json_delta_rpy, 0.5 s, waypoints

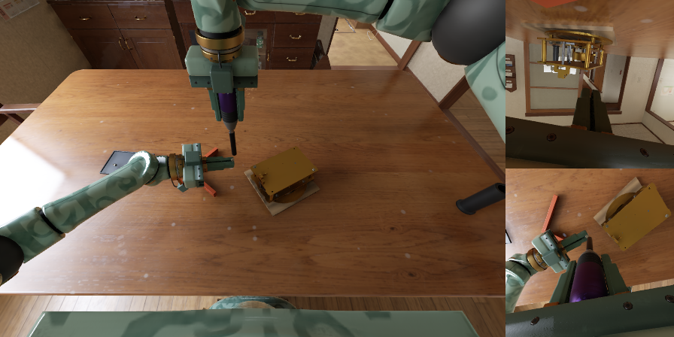R 488 47 270, 0 0 -100, 0 -100 0, 34. L 490 64 100, 21 -97 -15, 97 19 11, 3. Base. Head 0 55. Camera 166 0 536, 57 0 -82, 0 -100 0

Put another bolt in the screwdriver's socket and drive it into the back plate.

{"right": {"position": {"x": -0.1, "y": 0.1, "z": 0.6}, "grip": 0.00}, "left": {"position": {"x": -3.0, "y": -9.4, "z": 1.0}, "rotation": {"roll": -3.5, "pitch": 5.8, "yaw": 1.2}, "grip": 0.00}}
